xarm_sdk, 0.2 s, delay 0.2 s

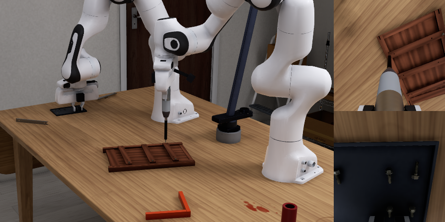R 365 -647 19, 0 0 -100, -100 9 0, 11. L 273 -55 221, -1 1 -100, 70 71 0, 32. Camera 1359 1529 774, -54 -78 -31, -83 56 2
right.set_servo_cartesian([365.2, -646.7, 19.3, -180.0, -0.1, -95.4])
right.set_gripper_position(115)
left.set_servo_cartesian([273.0, -54.9, 221.3, -180.0, -1.0, 135.2])
left.set_gripper_position(342)

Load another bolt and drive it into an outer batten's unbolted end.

right.set_servo_cartesian([364.2, -647.6, 16.8, -180.0, -0.1, -95.5])
left.set_servo_cartesian([272.9, -55.6, 221.3, -180.0, -0.9, 135.2])
left.set_gripper_position(4)
